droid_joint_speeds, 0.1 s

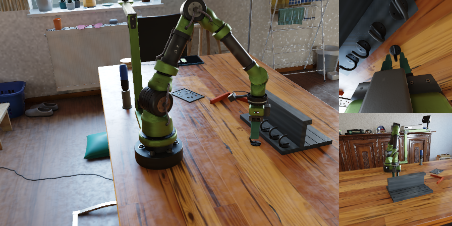R joints -27 26 -34 120 11 46 -10, 353 -15 804, 0 0 -100, -42 -91 0, 24. Camera -171 -1057 1447, 18 88 -44, 97 -22 -4

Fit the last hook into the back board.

[0.00, 0.01, 0.01, 0.01, 0.02, -0.02, 0.00, 0.74]
